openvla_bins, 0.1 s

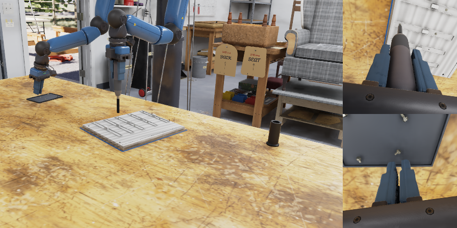R -675 -115 1642, -28 89 37, -32 28 -91, 8. L -217 -154 1316, -5 95 32, 75 25 -62, 31. Base. Camera 1244, 5 -95 -32

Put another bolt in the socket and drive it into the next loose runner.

128 128 128 129 120 126 25 128 128 128 128 128 128 0 128 128 128
